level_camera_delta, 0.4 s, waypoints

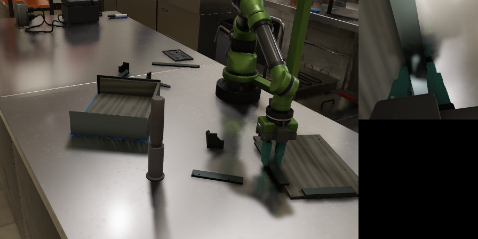R 283 582 954, 0 100 0, -99 0 -14, 26. Camera 604, 2 44 90, 100 -5 0

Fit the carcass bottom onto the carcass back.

R425499534500484501474
